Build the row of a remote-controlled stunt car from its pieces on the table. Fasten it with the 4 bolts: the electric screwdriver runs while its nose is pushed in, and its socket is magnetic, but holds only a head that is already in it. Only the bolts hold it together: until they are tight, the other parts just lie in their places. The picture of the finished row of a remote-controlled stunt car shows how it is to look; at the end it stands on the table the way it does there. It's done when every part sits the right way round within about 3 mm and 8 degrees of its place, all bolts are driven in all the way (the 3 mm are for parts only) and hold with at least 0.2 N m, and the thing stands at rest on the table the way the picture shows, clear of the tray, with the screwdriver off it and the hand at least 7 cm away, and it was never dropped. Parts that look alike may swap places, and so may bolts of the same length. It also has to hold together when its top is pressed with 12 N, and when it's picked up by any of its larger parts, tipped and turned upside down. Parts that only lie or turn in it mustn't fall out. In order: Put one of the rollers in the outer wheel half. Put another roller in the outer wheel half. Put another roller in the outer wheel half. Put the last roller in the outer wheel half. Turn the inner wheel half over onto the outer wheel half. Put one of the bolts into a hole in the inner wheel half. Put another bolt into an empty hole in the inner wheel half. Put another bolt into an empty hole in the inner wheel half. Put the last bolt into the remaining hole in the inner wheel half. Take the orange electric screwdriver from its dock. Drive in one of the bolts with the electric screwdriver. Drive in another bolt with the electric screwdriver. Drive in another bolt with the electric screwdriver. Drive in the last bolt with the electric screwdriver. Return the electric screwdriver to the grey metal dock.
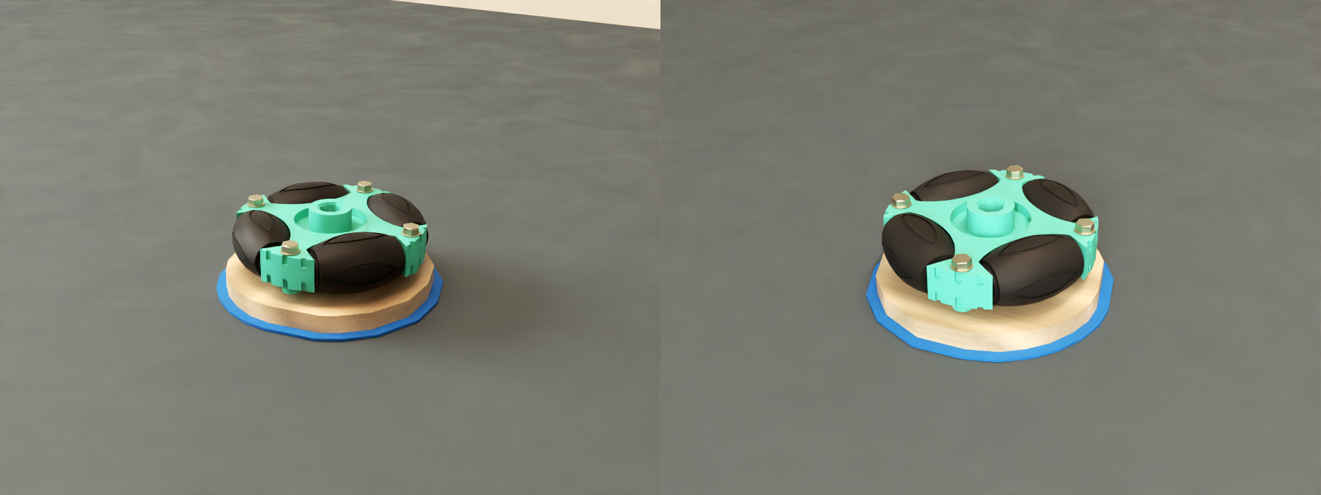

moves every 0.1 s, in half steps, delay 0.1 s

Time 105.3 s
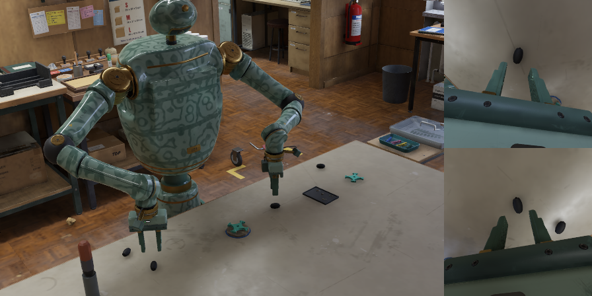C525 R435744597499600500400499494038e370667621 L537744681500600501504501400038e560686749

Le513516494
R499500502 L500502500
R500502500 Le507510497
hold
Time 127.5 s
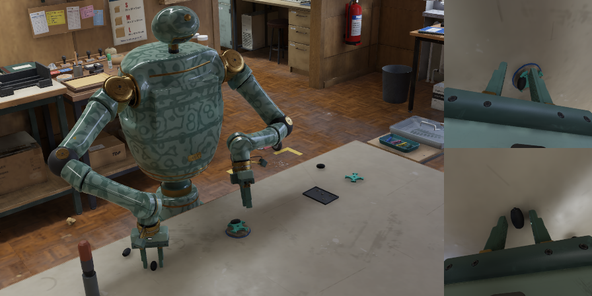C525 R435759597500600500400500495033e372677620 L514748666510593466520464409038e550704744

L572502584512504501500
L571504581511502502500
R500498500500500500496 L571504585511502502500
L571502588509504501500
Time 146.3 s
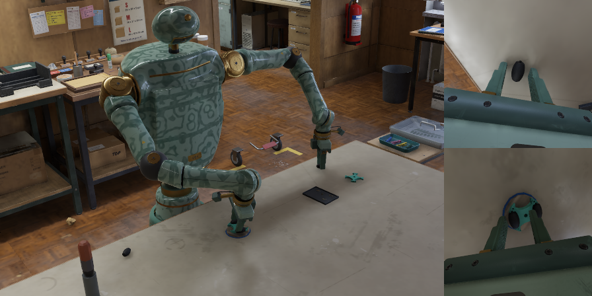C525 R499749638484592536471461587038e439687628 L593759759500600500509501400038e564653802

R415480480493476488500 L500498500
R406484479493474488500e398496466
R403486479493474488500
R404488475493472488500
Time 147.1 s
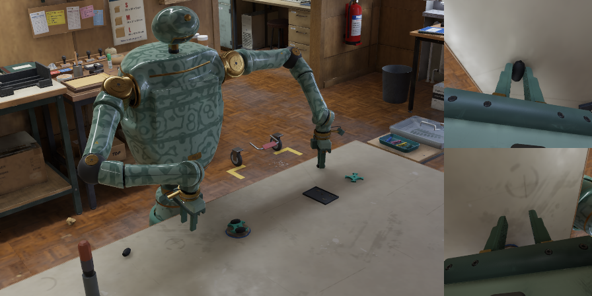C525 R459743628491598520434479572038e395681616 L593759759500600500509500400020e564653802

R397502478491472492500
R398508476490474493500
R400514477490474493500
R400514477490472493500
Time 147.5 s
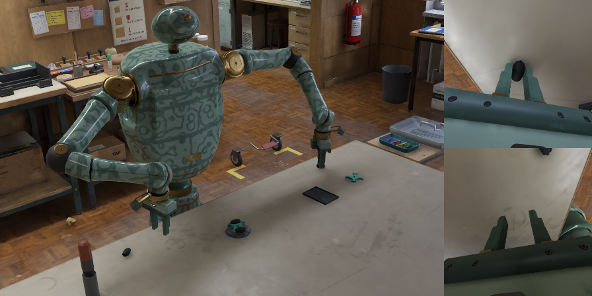C525 R436744623495599511419489558038e372673619 L593759759500600500509500400020e564653802

R402510478490472493500
R413514479492476494500
R428522481493480496500
R448526487495486497500
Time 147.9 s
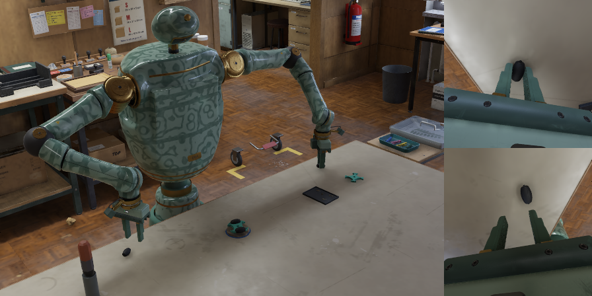C525 R416748618498600503409497541038e354662627 L593759759500600500509500400020e564653802

R469528492496492499500 L500500500
R484522494497496501500
R496514499498498499500
R500506500
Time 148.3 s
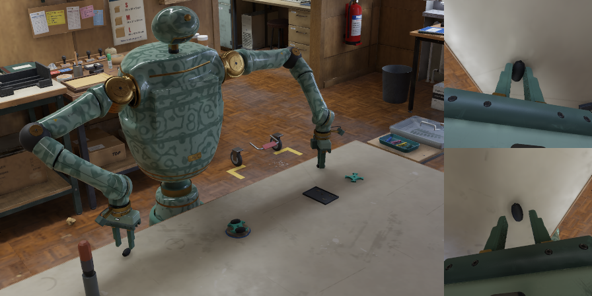C525 R410753616499600501406499535038e350660629 L593759759500600501509501400020e564653802

R500502500
hold
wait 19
L500496500
L500488500
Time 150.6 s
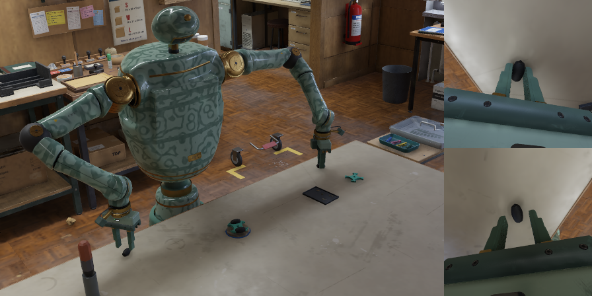C525 R410754616500600501406499535038e350660629 L593759759500600501509501400020e564653802

L497478498500498500500
L494470491499496502500
L482468476501490503500
L470472458501480506500
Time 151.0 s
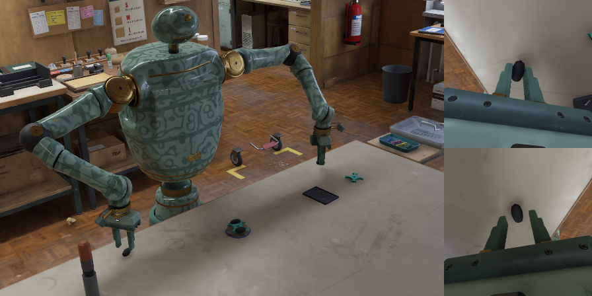C525 R410754616499600501406499535038e350660629 L592754757499600500511500401020e564651803

L458482444500472507500
L445494430502468508500
L439500421502464508500
L438498416502462508500
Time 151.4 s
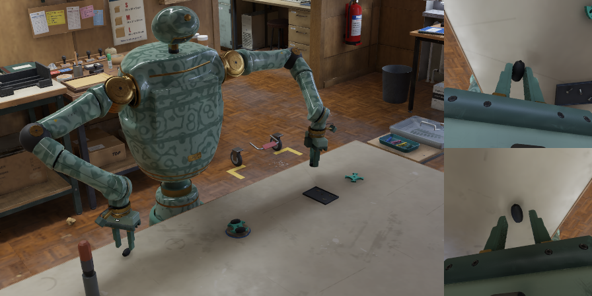C525 R410754616499600501406499535038e350660629 L581751744494600501533503405020e565654801

L435496414502462511500
L432494414502464511500e513552451
L430496413503462509500
L430500413505462511500
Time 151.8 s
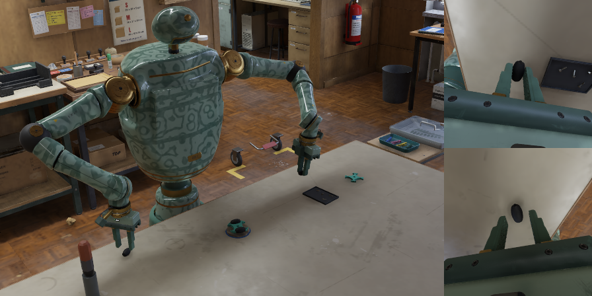C525 R410754616499600501406499535038e350660629 L566750725487599500558508419020e568666792

L433500417507464512500
L437498418506464509500
L438496416506462509500
L439496414508462510500
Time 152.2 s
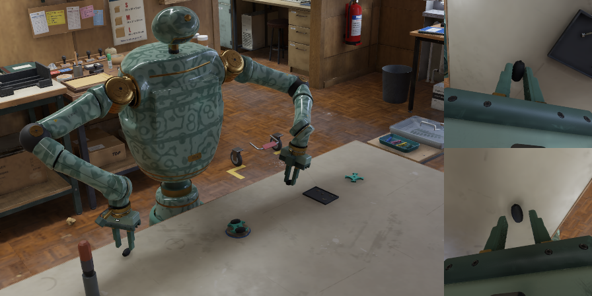C525 R410754616499600500406499535038e350660629 L552750706479598500577517439020e569678778

L439496414508464510500
L435494416508464510500
L435494416509464508500
L437496418509464508500
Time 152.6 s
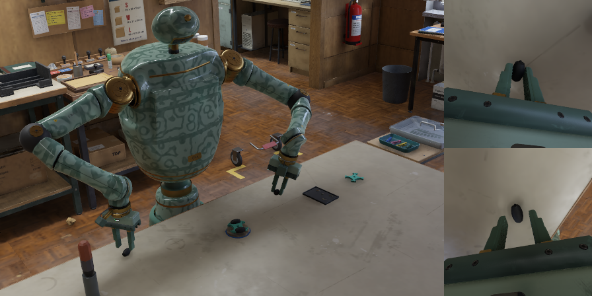C525 R410754616499600500406499535038e350660629 L537749687472596500589526464020e568685759

L438496416511464509500
L441496415511464509500
L440494417511464509500
L439494419511464509500
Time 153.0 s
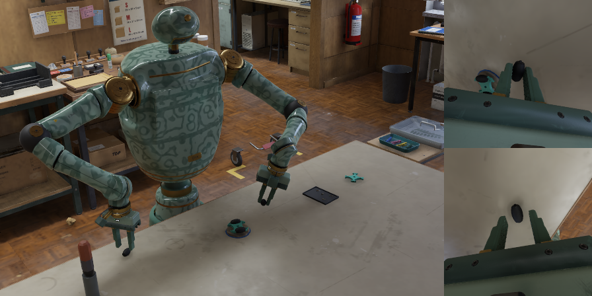C525 R410754616499600501406499535038e350660629 L524748668465594501593535492020e562689739

L442498425511466509500
L448502434509470508500
L459510449507476507500
L471518464505484503500
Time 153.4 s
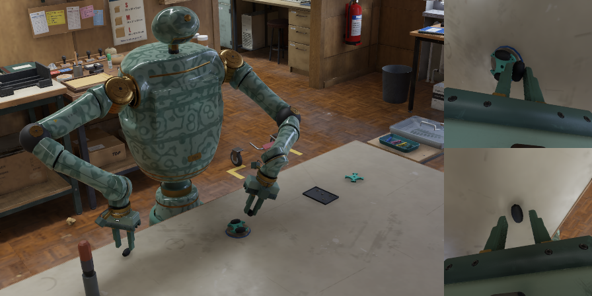C525 R410754616499600501406499535038e350660629 L511748652459591500590541518020e554690723

L483520479502490501500
L493518493
L502514501
L502510501
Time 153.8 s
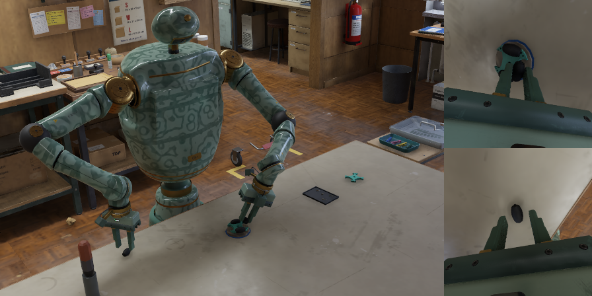C525 R410754616500600501406499535038e350660629 L508753648458591499588541524020e548692718

hold
L497502501
L499502502
hold
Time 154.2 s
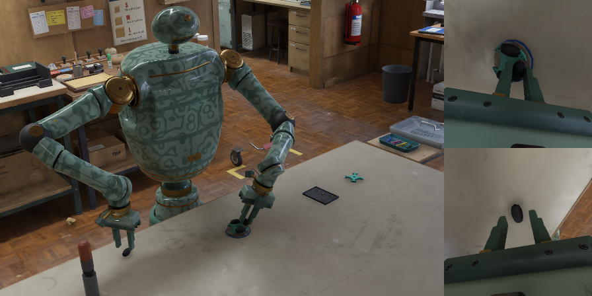C525 R410754616500600501406499535038e350660629 L508754648458591499588541524020e548693718

L502500501502500501500
L500500500
hold
hold
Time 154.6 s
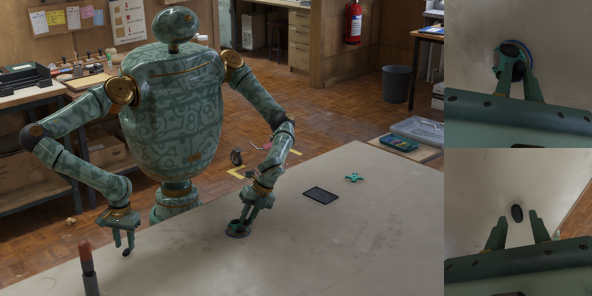C525 R410754616500600501406499535038e350660629 L508754648457590499588542525020e548693718

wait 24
L501502503500498500500
L499504502
L500506500
L500506500503500499500
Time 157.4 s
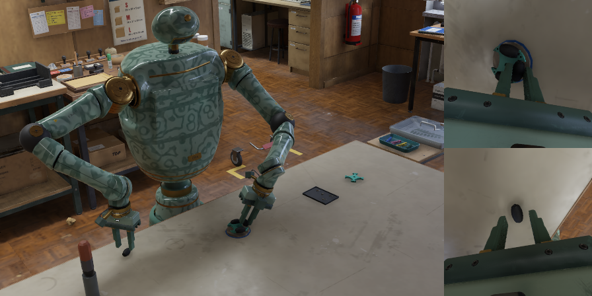C525 R410754616500600501406499535038e350660629 L508754648457590499587542525020e548693718

L500506500
L500506500
L499504502
L499502502
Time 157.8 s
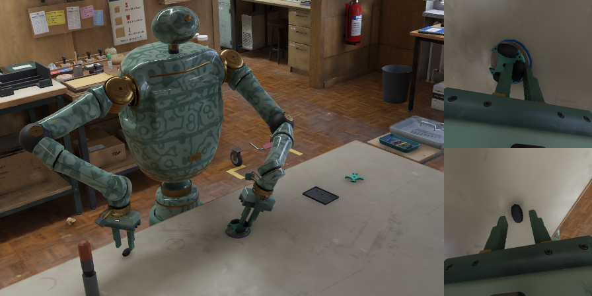C525 R410754616500600501406499535038e350660629 L508756648457591500587541526020e546693717

hold
hold
hold
hold
